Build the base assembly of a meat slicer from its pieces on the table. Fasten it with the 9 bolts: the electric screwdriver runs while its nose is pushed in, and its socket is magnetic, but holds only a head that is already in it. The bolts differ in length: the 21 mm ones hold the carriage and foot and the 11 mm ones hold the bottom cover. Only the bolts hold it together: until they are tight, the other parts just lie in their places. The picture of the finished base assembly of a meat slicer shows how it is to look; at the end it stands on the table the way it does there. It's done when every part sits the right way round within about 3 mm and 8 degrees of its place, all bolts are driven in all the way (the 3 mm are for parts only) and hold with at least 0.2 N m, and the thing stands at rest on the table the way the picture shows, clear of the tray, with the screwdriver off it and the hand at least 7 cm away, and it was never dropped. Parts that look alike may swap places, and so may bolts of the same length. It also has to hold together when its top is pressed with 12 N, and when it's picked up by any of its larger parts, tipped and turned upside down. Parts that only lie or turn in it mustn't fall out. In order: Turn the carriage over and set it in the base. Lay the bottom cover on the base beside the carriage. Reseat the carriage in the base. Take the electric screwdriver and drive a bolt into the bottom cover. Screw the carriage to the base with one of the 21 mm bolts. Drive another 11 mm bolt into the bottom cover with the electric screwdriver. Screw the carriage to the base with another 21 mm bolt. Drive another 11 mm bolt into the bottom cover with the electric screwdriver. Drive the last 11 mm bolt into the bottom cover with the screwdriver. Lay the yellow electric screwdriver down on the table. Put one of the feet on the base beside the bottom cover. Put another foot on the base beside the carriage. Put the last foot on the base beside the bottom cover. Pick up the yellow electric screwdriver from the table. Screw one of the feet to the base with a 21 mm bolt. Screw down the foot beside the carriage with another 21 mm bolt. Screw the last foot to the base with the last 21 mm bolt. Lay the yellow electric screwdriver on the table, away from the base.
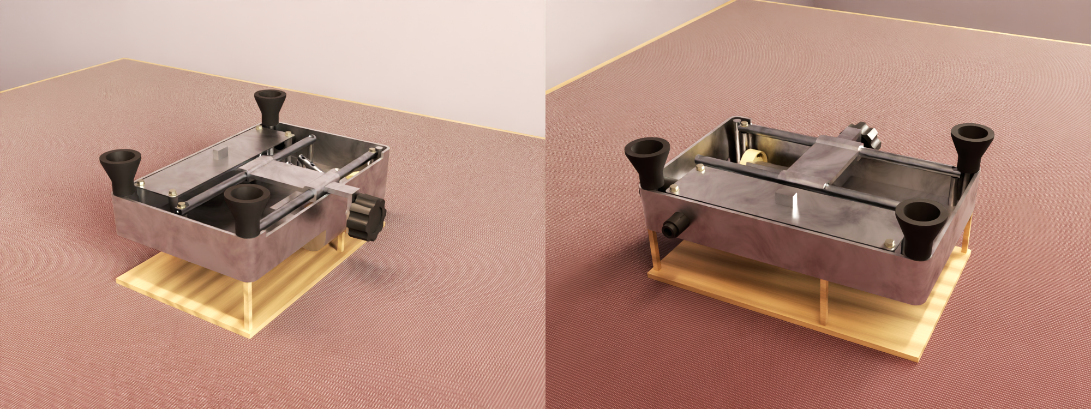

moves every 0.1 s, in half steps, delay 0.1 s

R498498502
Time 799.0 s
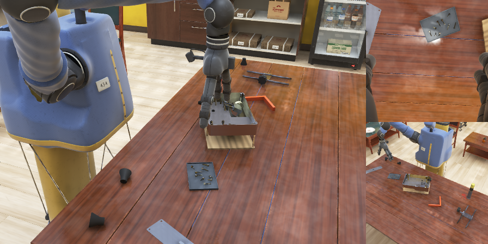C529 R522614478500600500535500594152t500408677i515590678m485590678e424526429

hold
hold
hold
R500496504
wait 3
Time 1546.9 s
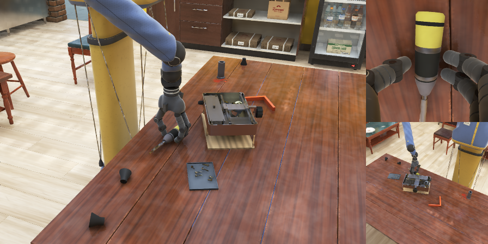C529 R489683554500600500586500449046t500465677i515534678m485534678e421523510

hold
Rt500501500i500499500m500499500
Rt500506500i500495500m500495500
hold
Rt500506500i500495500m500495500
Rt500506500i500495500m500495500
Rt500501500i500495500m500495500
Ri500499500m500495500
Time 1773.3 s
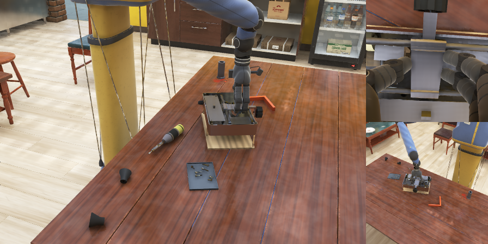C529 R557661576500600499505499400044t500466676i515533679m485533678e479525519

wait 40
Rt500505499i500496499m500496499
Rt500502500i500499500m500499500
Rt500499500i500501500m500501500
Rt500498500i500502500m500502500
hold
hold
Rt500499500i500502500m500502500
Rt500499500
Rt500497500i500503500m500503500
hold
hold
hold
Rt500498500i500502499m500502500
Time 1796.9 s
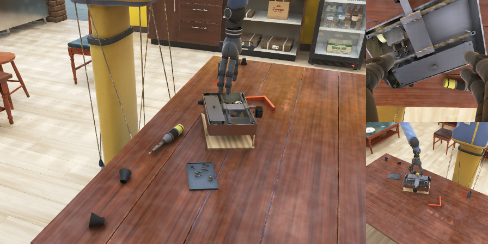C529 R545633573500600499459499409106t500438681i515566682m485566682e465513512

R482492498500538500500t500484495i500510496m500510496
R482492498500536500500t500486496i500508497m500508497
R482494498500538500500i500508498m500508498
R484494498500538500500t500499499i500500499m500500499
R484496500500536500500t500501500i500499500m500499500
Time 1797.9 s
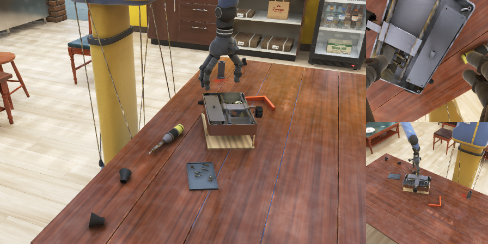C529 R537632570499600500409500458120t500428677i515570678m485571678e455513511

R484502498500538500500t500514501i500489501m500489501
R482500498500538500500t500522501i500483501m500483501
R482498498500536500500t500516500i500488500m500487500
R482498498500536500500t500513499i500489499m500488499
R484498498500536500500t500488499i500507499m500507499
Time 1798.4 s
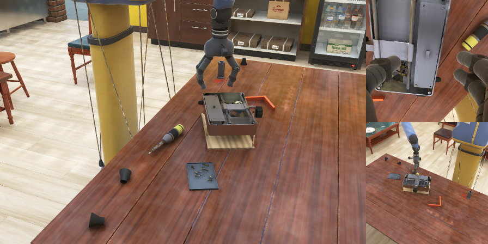C529 R532633569499600500400499492083t500449678i515554679m485554679e451513510

R484498496500538500500t500489499i500506499m500506499
R482500496500538500500t500488500i500508500m500509500
R482502498500536500500t500498500i500501500m500502500
R482504500500536500500e482496496
R484504500500538500500t500502500i500500499
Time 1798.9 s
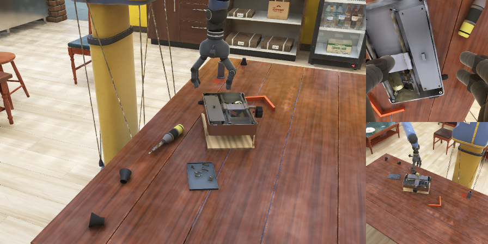C529 R528634568499600501404499527099t500438677i515560678m485560678e446513509

R486502498500538500500t500503500i500499500m500499500
R484500498500536500500t500507500i500496500m500496500
R484504498500536500500t500513499i500492500m500491500
R484504498500538500500t500519499i500486500m500485500
R484504496500538500500t500516498i500487499m500487499
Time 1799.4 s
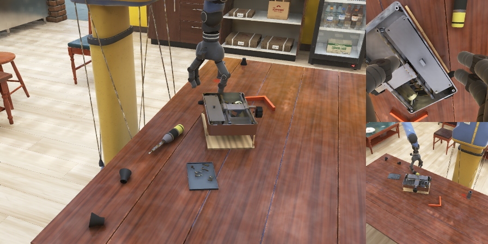C529 R524636567500600501419499559083t500448677i515554678m485554678e442513509

R484504496498536500500t500496500i500499500m500499500
R484504496498536500500t500489501i500505500m500505500
R484504498500538500500t500494501i500500501m500500501
R484504498500538500500t500497500i500501500m500501500e478494498
R484506498500536500500t500501500i500499500m500499500
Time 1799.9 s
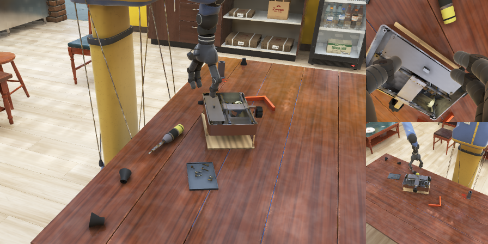C529 R520638565500600500445499584076t500450677i515549678m485549678e438514509

R484506498500536500500i500499500m500500499
R484506496500538500500t500501500i500499500m500499500
R484506496500538498500t500502500i500498500m500498500
R482506498500536498500t500507500i500495500m500495500
R482506500500536500500t500513498i500491499m500491499
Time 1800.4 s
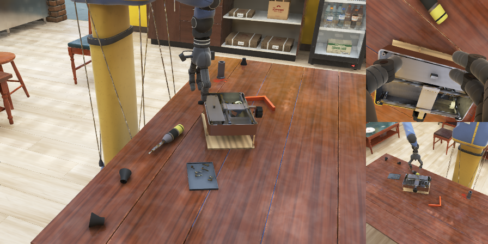C529 R516640564500600501477499597074t500451677i515548678m485548678e433514509

R482506500500538500500t500519497i500485498m500485498
R482508498500538500500t500512498i500489499m500489499
R482508496500536500500t500496502i500501501m500501501
R484506496500536500500t500490502
R486504498500538500500t500495502i500502501m500502501
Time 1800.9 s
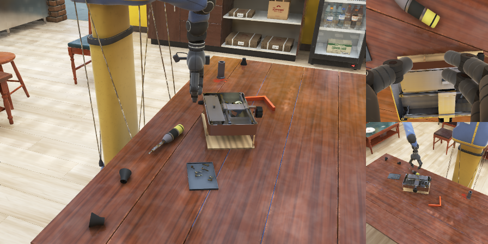C529 R511643562500600501512499599050t500464676i515537678m485537677e428514509

R486504498500538500500t500497500i500502500m500502500e484494500
R484506498500538500500
R484506496500538500500
R482510496500536500500
R482510498500536500500
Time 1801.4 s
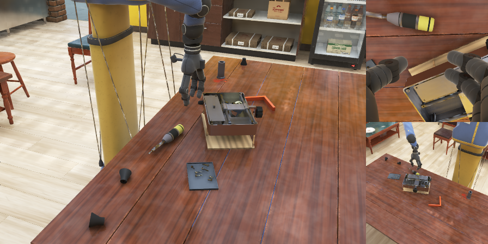C529 R507645561500600501547499588059t500458676i515540678m485540678e425513509

R482510500500536500500
R482510500500538500500
R484510498500538500500
R484508496498536500500
R484508496498536500500
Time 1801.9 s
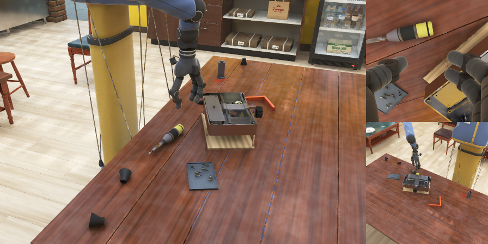C529 R503649560500600501574500567059t500458676i515540678m485540678e421514509

R484508496500538498500
R484508498500538498500
R484510500500536500500
R486512500500536500500e492496500
R484514498500538500500
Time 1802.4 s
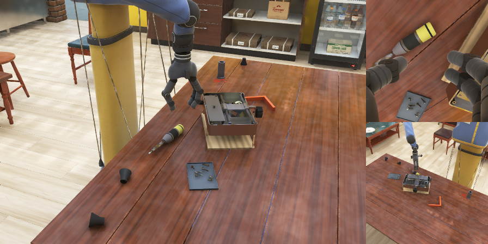C529 R499652559500600500593500537059t500458676i515540678m485540678e417514510

R484514496500538500500
R482516498500538500500
R482516498500536500500
R484516498500536500500
R484516498500538500500
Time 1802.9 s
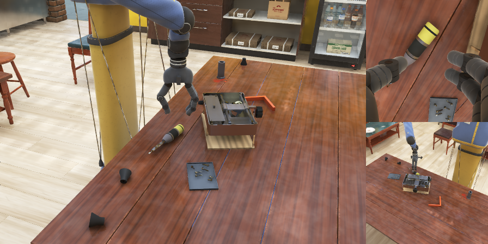C529 R495657557500600500600500502059t500458676i515540678m485540678e415514510

R484516498500538498500
R484516496500536498500
R482516498500536500500
R484516500500534500500
R484514500500530500500
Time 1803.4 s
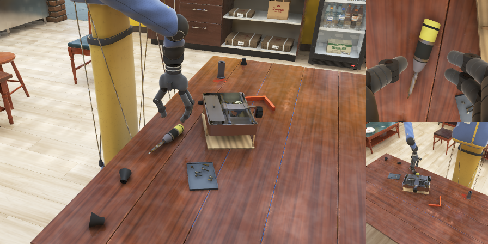C529 R491662556500600500595500468059t500458676i515540678m485540678e412515511

R486510500500526500500
R490506500500522500500
R492504500500516500500
R494502500498510500500
hold
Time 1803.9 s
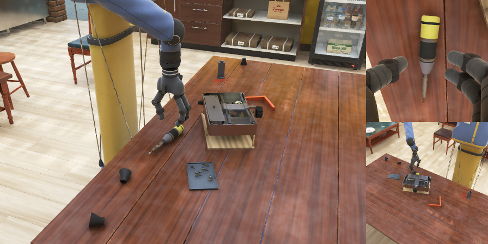C529 R488665555500600500586500449059t500458676i515540678m485540678e411515511

hold
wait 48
Rt500501500i500499500m500499500
R498510502t500502500i500498500
R500532504t500506499i500495499m500496499e516510498
R500544504t500510498i500492499m500492499
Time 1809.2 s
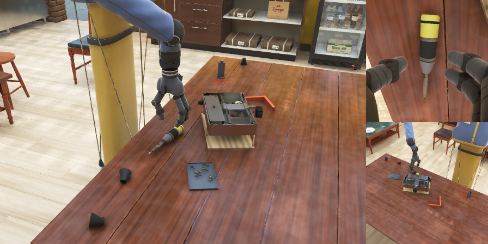C529 R488666555500600500586500448058t500459676i515540678m485540678e411516511

R502544504t500513497i500490498m500489498
R500542502t500498501i500501501m500500501
R498538502i500504501m500504501
R498532502
R498528502
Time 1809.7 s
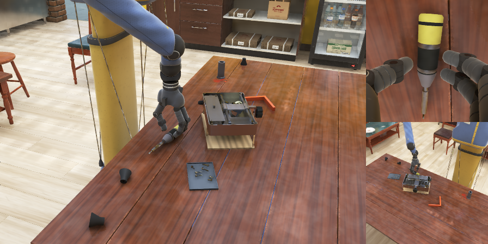C529 R488679555500600500586500448047t500465676i515535678m485534678e417522511

R498520502
hold
R500498504
hold
hold
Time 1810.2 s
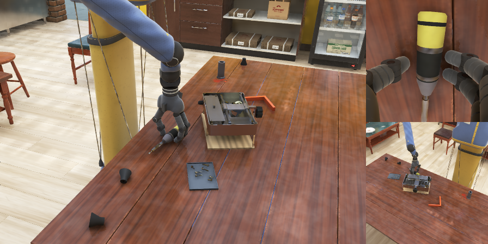C529 R488684555500600500586500448052t500462677i515537678m485537678e418524511

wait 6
Rt500502500i500498500m500499500
Rt500505500i500495500m500495500
hold
Rt500505500i500495500
Rt500505500i500495500m500496500
Rt500505500i500495500m500496500
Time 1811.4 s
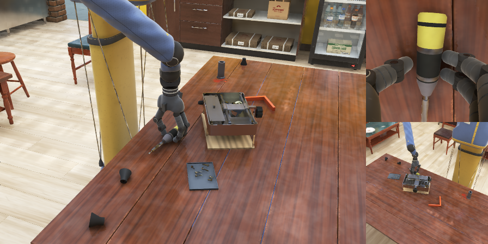C529 R488683555500600500586500448042t500467677i515531678m485532678e418524511

Rt500505500i500495500m500496500
Rt500505500i500501500m500496500
Rt500505500i500501500m500501500
Rt500505498i500495498m500497499
Rt500511496i500487497m500490497
Rt500518493i500481495m500483495
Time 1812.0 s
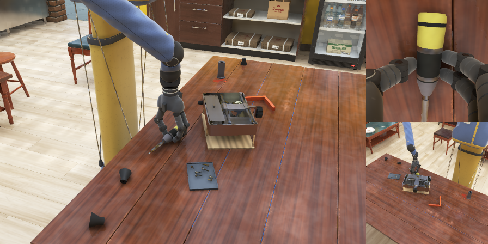C529 R488684555500600500586500448032t500474676i515529678m485529678e418524511

Rt500519493i500481495m500483495
Rt500520492m500483495
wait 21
Ri500482494
hold
hold
hold
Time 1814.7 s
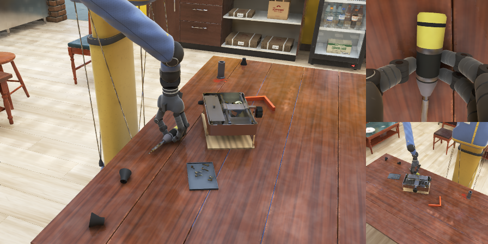C529 R488684555500600500586500448031t500474676i515528678m485528677e418524511

hold
hold
hold
hold
hold
hold
hold
hold
hold
Rt500519493
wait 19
R498484502
R498460502
R500440502504504498500
R500430502508510496500
R498434502512518492500
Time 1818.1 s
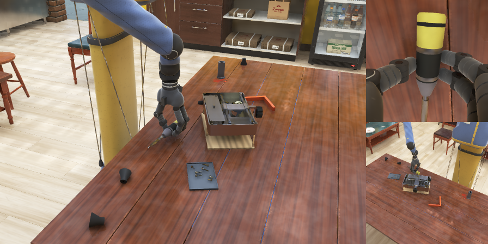C529 R488675555501600502585500447031t500474676i515528678m485528677e415520511

R500442502518524490500
R500446504520528488500
R500444502520528488500
R498442502520528486500
R498442502522528486500
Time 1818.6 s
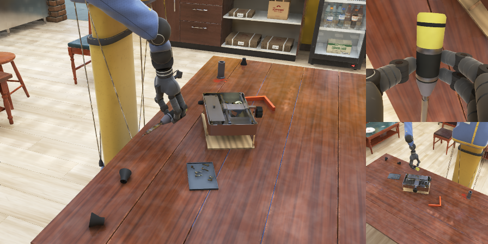C529 R489660556513598516570502429031t500474676i515528678m485528677e399508512

R496444502522530486500
R498448504520530486500
R498450504520528486500
R502450502518528484500e444466520
R504452502516530484500
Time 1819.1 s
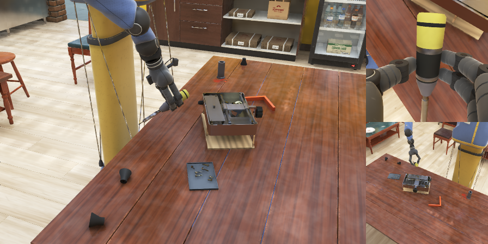C529 R489647556531591527549509414031t500474676i515528678m485528677e384496516

R504452504516530484500
R502454502516530484500
R506456502516530482500
R508458504516530482500
R512460502514530480500
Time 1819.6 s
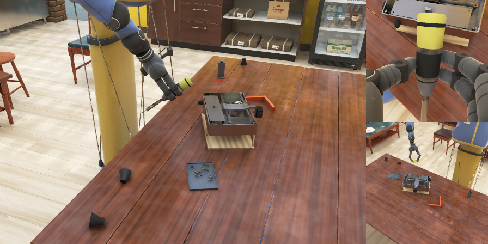C529 R491635557551581528526517405031t500474676i515528678m485528677e371487522

R516460504512530480500
R520458504510530478500e474494514
R522456504508530478500
R526454504506530476500
R530458504506528474500
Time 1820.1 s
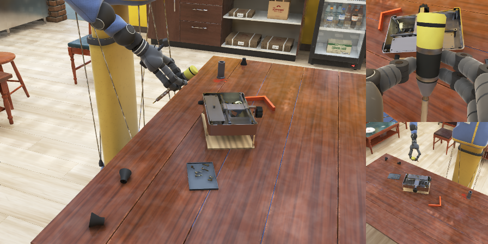C529 R498624557572567519503524403031t500474676i515528678m485528677e364484526

R536460500502526472500
R542462498498524472500
R550466496494520470500
R556470496492516468500
R562474495488510466500
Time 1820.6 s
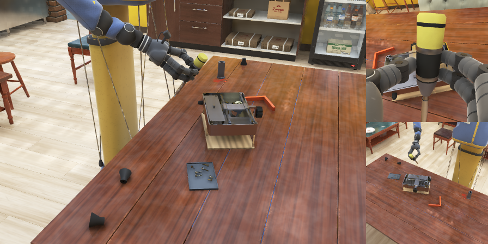C529 R510614555588547502489525404031t500474676i515528678m485528677e369489523

R566480495484504466500
R568490495482500466500
R566500493480496468500
R566508491480492470500
R562514489480488472500
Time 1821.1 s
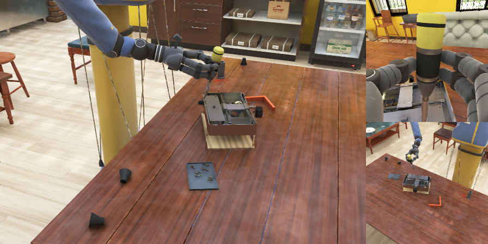C529 R528610552598519497495513401031t500474676i515528678m485528677e390506514

R558518492480486472500
R546522490484488478500
R530528486490494486500
R514530484494498492500
R506528486e516534504
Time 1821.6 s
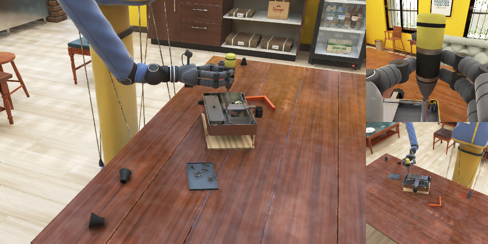C529 R540617548600500506506499400031t500474676i515528678m485528677e409521512

R502518490
R498506496
hold
hold
hold
hold
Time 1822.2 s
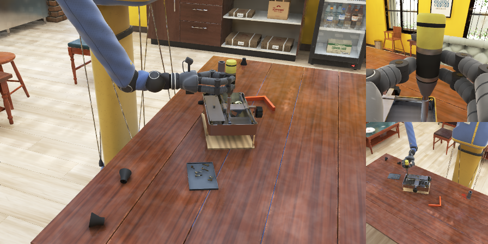C529 R540621546600500506506499400031t500474676i515528678m485528677e412526513

hold
hold
hold
hold
hold
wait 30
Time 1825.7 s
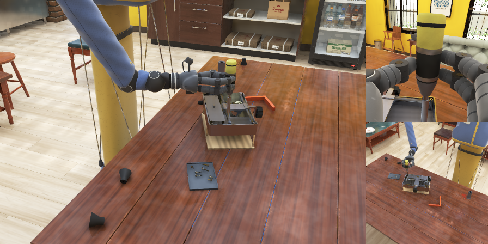C529 R540621546600500506506499400031t500474676i515528678m485528677e412526513

hold
hold
hold
hold
hold
hold
hold
hold
hold
hold
hold
hold
Rm500483495
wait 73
R504498496
R510500486
R510502482500500502500
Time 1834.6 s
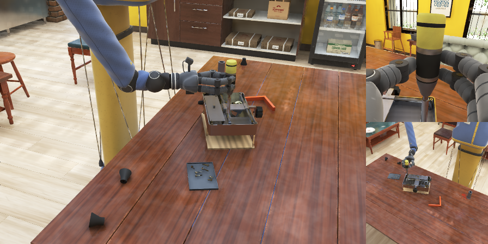C529 R541621545600500506506499400030t500474676i515528678m485528677e412526513

R508504488
R504504496
R502504502500500500500
R500502502
hold
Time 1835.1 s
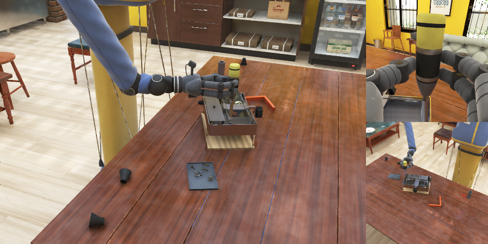C529 R543623542600501506506499400030t500474676i515528678m485528677e413527513

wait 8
Ri500483495
hold
hold
hold
hold
hold
hold
hold
Rm500483494
hold
hold
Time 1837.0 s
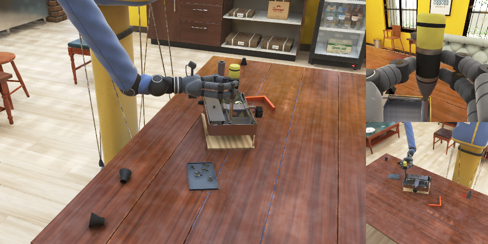C529 R543624542600501506506499400030t500474676i515528678m485528677e413527513

hold
hold
hold
hold
hold
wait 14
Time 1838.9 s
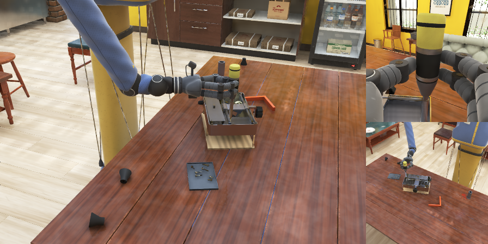C529 R543624542600501506506499400030t500474676i515528678m485528677e413527513

hold
hold
hold
hold
hold
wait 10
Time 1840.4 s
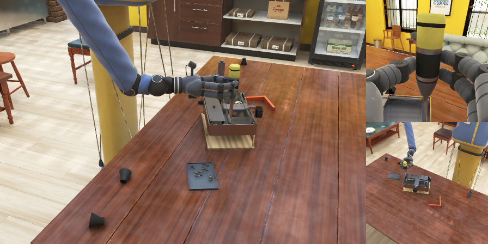C529 R543624542600501506506499400030t500474676i515528678m485528677e413527513

hold
hold
hold
hold
hold
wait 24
